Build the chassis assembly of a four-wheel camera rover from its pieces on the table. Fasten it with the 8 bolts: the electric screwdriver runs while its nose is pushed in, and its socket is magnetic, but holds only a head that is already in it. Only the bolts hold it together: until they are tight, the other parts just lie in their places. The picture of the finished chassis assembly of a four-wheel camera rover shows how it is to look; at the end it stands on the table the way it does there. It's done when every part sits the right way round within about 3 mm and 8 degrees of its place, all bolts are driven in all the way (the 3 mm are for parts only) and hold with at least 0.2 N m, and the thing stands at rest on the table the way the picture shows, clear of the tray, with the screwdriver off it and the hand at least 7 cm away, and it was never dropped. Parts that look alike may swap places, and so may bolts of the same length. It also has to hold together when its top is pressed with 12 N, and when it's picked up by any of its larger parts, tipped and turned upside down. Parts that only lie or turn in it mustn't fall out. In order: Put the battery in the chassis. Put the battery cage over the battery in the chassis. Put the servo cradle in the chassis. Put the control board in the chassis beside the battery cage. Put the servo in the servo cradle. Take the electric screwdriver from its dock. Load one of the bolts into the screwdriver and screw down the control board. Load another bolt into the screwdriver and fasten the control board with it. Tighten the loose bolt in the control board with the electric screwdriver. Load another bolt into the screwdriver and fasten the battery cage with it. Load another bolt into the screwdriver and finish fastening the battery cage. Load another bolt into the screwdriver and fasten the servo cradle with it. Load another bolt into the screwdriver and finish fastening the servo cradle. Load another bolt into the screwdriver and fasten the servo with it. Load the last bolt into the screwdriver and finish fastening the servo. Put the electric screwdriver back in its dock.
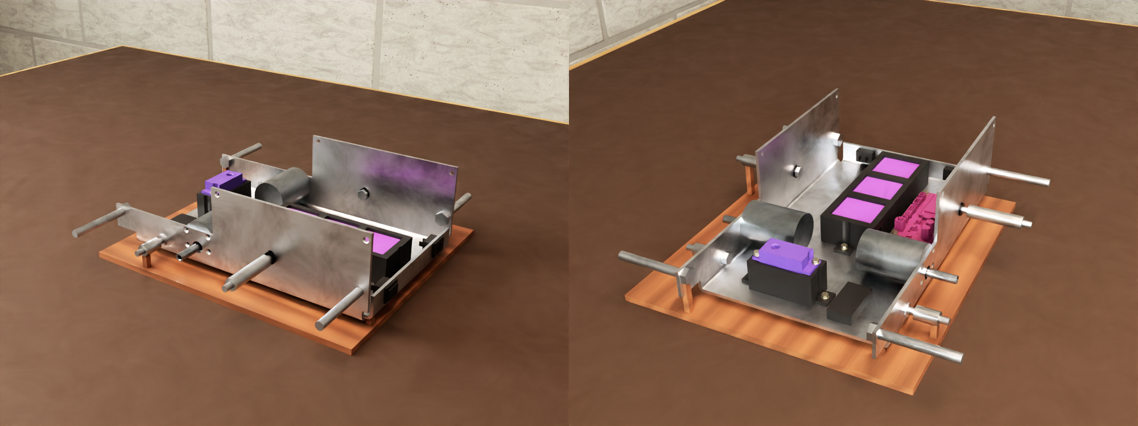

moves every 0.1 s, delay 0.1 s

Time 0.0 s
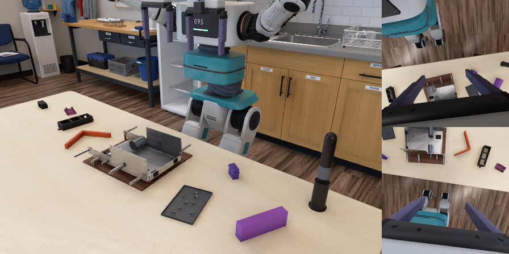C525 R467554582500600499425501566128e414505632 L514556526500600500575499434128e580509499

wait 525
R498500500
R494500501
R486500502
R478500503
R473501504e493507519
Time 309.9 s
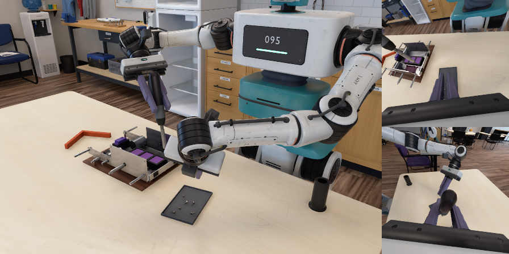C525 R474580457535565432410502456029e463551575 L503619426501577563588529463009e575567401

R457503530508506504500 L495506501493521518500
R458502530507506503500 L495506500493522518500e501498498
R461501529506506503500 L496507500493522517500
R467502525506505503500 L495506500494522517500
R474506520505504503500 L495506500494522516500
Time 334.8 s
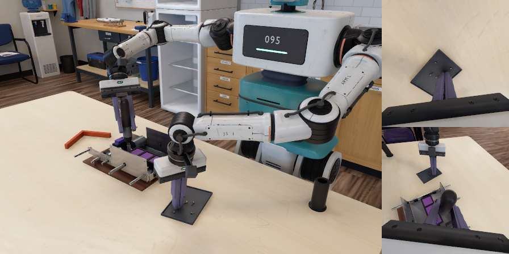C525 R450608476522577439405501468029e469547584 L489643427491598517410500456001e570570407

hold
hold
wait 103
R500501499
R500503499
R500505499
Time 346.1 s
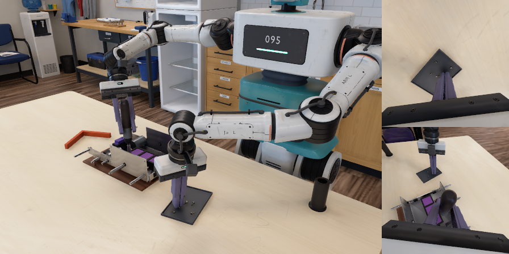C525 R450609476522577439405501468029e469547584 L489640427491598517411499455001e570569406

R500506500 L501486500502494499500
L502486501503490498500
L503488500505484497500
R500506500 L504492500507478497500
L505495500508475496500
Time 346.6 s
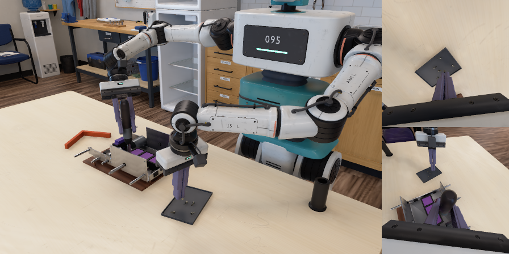C525 R450609476522576439405501468029e469547584 L490634427489597522425506435001e573569403

R500506500 L505496500509474495500
R500507500 L504497501509473494500e510503493
L504497501509473494500
L504496500509474494500
L504497500510474493500
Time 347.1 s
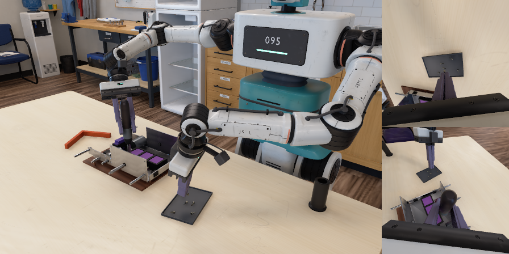C525 R450610476522576439405501468029e469547584 L494632426485593532472527408001e579571400

R500507500 L505498500510474492500
L505497500510474492500
L505496500511475491500
R500507500 L505496501511475491500
L505497500510475490500
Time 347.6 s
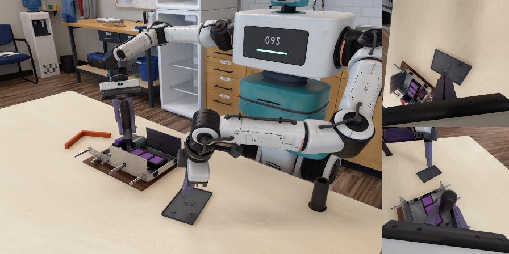C525 R450610476522576439405501468029e469547584 L497630426481589542523546414001e584575398

L505497501511476490500
L505497500511476489500e510502496
L505496500511476489500
R500507500 L505496499512476488500
L506497499512477488500
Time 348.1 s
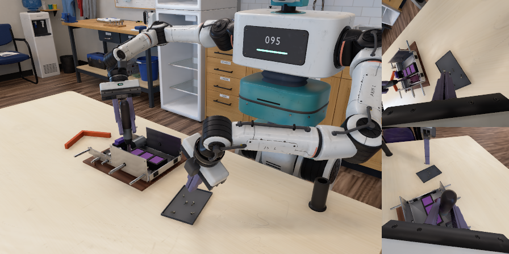C525 R450610476522576439405501468029e469547584 L501629426478584550563551442001e590577396

L505497499512477487500
L504496500512478487500
L504496500512478486500
L504496500513478486500
L505496500513479486500
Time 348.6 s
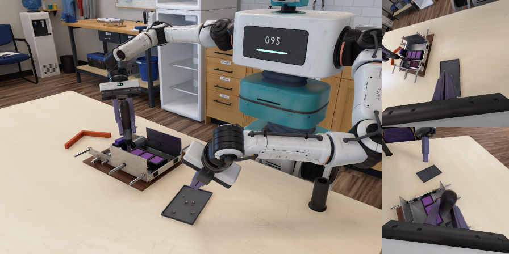C525 R450610476522576439405501468029e469547584 L504627426475577559591540486001e594580395

L505496500513479485500
L505496500513479484500
L504496500513480485500e508500498
L504497501512483486500
L503498500510486488500
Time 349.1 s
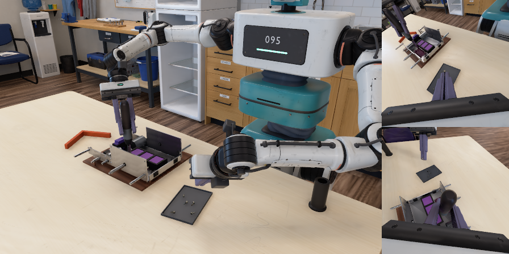C525 R450610476522576439405501468029e469547584 L507624427472569567595508531001e599581395

L502498499507490491500
L501498499505493494500
hold
hold
hold
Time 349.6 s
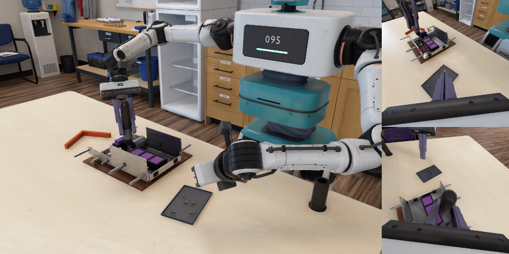C525 R450610476522576439405501468029e469547584 L508623427471567569592499539001e600581395

hold
hold
hold
hold
hold
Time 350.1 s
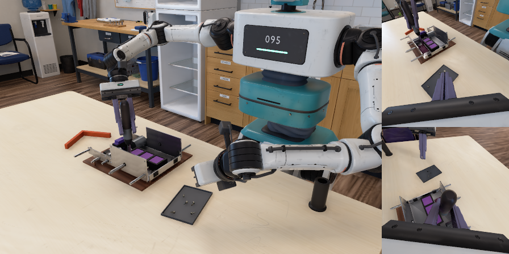C525 R450610476522576439405501468029e469547584 L508623427471567569592500539001e600581395

hold
hold
hold
hold
hold
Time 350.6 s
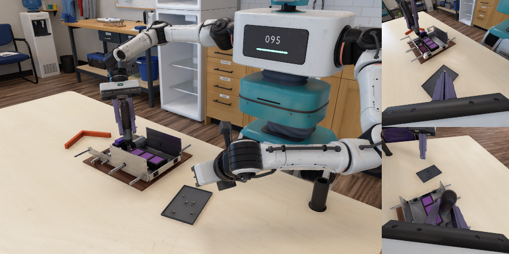C525 R450610476522576439405501468029e469547584 L508623427471567569592500539001e600581395

hold
hold
hold
hold
hold
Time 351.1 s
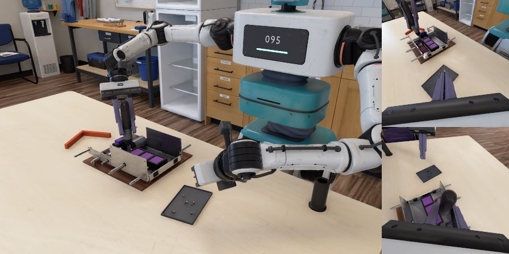C525 R450610476522576439405501468029e469547584 L508623427471567569592500539001e600581395

hold
hold
hold
hold
hold
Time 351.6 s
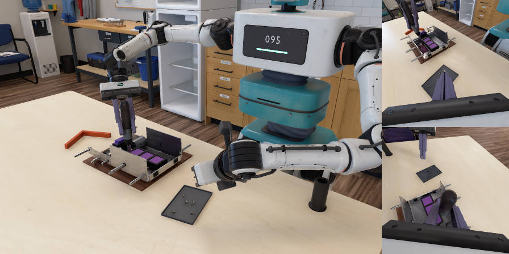C525 R450610476522576439405501468029e469547584 L508623427471567569592500539001e600581395

hold
R500504500
R500502500
R500497500
R500491500
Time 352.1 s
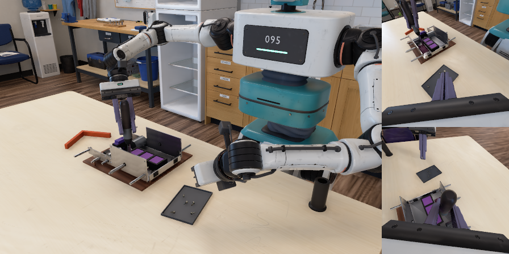C525 R450609476522576439405501468029e469547584 L508623427471567569592500539001e600581395

R500488500
R500484500
R501489500
hold
hold
